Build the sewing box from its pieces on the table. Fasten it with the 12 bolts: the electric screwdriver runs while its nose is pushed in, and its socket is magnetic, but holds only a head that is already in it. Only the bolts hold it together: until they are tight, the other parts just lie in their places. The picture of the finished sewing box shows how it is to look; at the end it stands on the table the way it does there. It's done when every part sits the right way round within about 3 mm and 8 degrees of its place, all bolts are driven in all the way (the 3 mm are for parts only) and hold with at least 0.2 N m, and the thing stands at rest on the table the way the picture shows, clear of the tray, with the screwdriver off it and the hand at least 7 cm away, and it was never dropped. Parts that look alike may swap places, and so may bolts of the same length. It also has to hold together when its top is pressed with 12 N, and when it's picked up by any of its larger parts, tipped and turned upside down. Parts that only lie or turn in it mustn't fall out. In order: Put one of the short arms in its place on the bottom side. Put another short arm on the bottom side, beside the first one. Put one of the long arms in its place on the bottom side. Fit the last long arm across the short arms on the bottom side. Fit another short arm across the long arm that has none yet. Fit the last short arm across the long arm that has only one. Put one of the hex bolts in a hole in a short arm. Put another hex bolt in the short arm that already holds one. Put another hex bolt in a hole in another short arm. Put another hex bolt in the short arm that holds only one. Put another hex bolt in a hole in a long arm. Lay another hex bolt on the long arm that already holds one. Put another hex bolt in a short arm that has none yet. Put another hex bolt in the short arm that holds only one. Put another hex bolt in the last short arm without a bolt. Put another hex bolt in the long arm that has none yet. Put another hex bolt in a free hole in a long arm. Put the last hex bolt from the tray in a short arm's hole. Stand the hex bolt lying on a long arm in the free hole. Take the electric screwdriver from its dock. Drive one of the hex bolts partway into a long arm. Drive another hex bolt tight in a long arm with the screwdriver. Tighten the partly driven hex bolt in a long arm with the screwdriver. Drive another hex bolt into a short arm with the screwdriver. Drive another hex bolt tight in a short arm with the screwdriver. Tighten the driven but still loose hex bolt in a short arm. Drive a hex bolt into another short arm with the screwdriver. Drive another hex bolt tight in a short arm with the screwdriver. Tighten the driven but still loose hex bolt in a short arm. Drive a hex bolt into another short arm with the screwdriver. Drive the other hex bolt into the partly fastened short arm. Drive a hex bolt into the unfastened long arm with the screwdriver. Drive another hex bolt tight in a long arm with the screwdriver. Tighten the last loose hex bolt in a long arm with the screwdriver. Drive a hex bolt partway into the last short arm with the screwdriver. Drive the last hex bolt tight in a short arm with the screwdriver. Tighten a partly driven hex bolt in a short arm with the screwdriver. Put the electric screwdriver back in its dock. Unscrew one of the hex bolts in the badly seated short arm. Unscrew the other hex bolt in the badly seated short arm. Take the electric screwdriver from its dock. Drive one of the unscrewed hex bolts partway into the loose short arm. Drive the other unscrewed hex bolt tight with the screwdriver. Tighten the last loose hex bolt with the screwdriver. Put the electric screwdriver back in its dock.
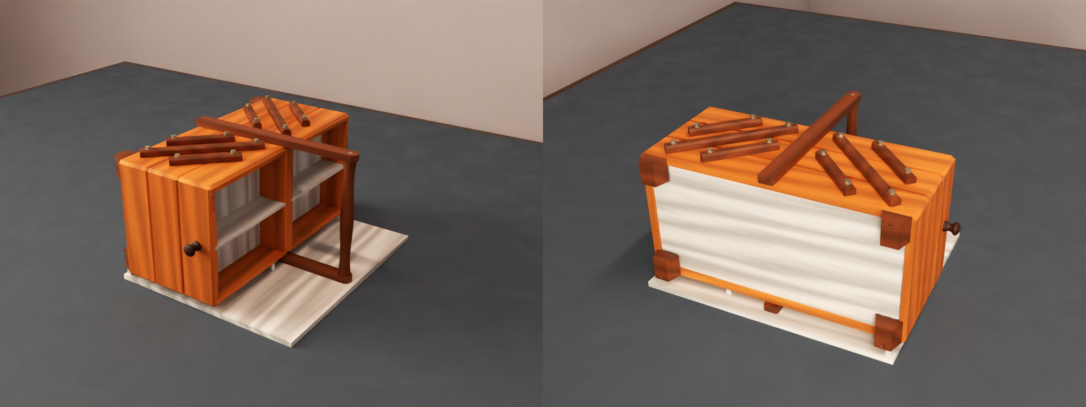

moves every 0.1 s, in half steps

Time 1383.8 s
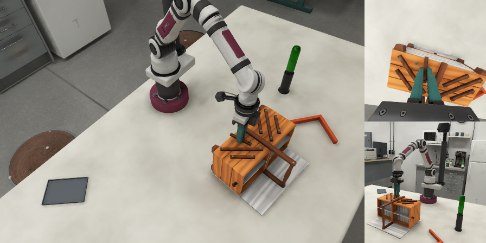C551 R537691384501600499559501581010

hold
hold
hold
hold
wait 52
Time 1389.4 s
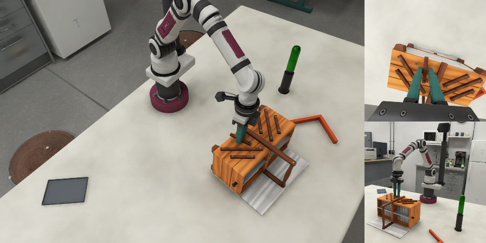C551 R537691384501600499559501581017

R500496500
R500490500
R498484501500502500496
R494478499500508500500
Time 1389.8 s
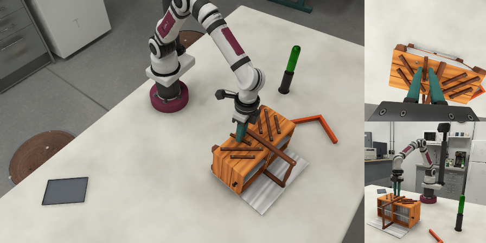C551 R537689384501600499559501581017

R488476497500516500500
R481478494500526500500
R475480493501534502500
R474484492501536502500
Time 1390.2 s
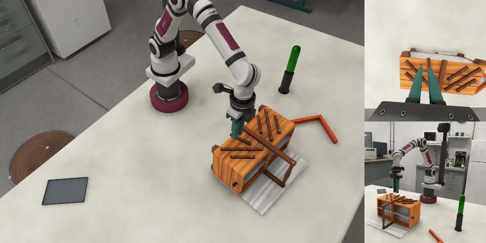C551 R533683383500600499575500566013

R477492492500532500500
R485500496500524500500
R492504499500512500500
R497504500500504500500
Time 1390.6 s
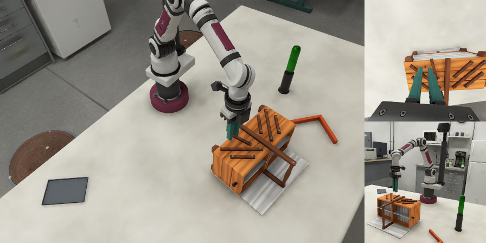C551 R530683382501600499584500555013

hold
R500500500
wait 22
R500500500500506500500
R500500500500532500500
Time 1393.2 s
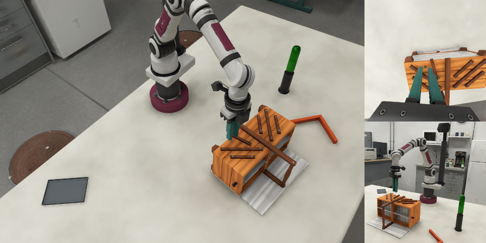C551 R530683382501600499586500551013

R500500500500560500500
R500500500500574500500
R500502500500576500500
R500502500500576500500
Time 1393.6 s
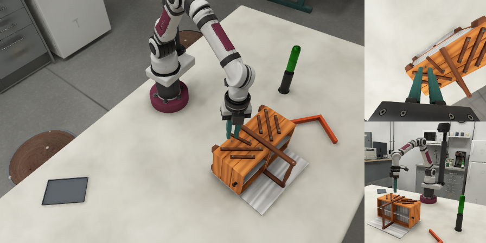C551 R530684382500600498600500499013

R500500500500576500500
R500500500500578500500
R500500500500578500500
R500500500500576500500
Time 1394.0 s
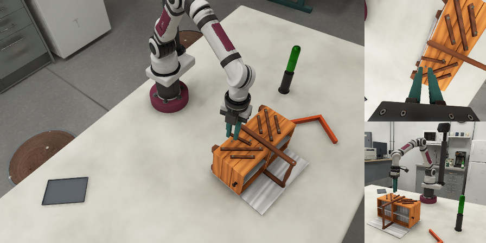C551 R531684382499600499583500445013

R500500500500576500500
R500500500500576500500
R500498500500576500500
R500498500499576498500
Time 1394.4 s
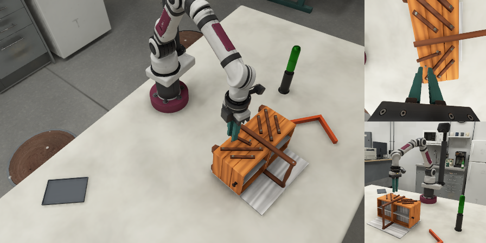C551 R531684382498600499547500412013

R500500500499576498500
R500500500500576500500
R502500499500576500500
R502500499500576500500
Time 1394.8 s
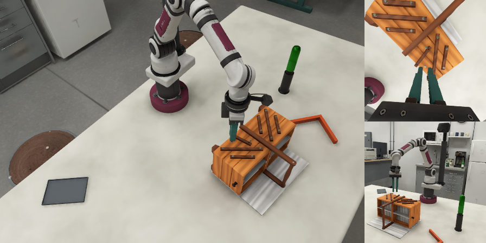C551 R531684381499600500485499401013

R500500500500576500500
R500500500500576500500
R500500500500578500500
R500500500500578500500
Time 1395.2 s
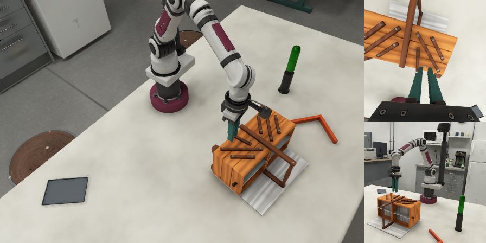C551 R530684381499600500434500425013

R500500500500570500500
R500500500500544500500
hold
hold
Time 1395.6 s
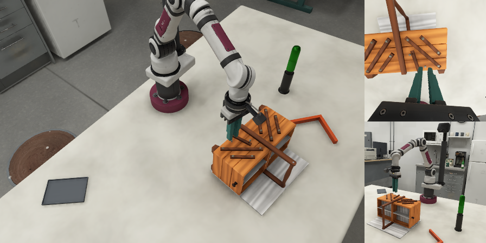C551 R530684381499600501416500446013

R500500500500500500500
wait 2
R500502500
R500504500
R500508500
R502510499
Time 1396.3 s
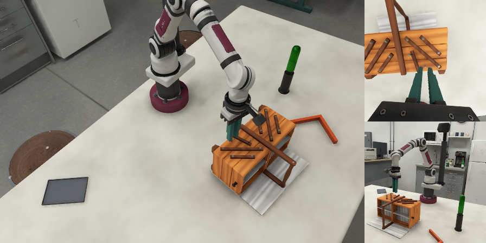C551 R530684381499600501416500446013

R502512499
R500514500
R498514501
R500512500
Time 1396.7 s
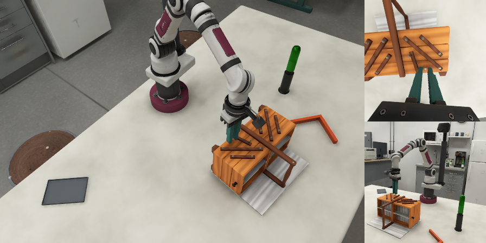C551 R530688381499600501416500446013

R500510500
R500510500
R500508500
hold
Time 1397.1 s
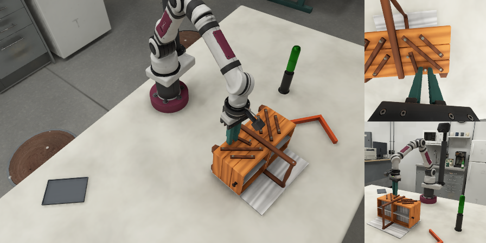C551 R530690381499600501416500446013

hold
hold
hold
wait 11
R500498500
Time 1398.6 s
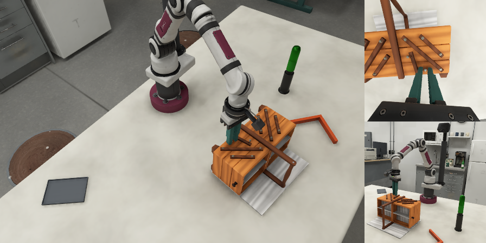C551 R530690381499600501416500446013

hold
hold
hold
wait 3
R500500500500500500493
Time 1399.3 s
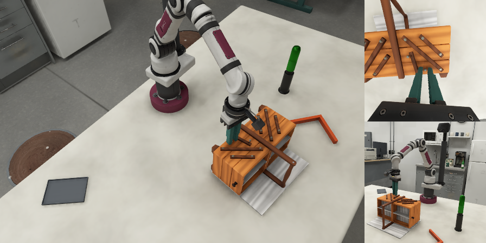C551 R530689381499600501416500446013

hold
hold
hold
hold
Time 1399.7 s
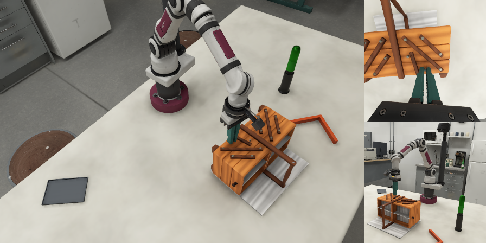C551 R530689381499600501416500446005

R500500500500500500497
hold
hold
R500500500500500500505
hold
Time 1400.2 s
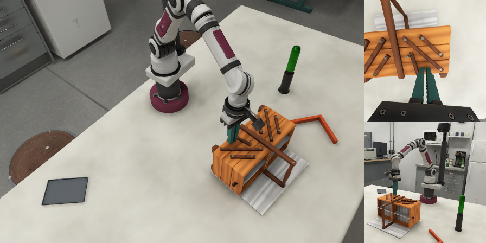C551 R530689381499600501416500446005

R500500500500496500500
R500500500500470500500
R500500500500438500500
R500500500500420500500
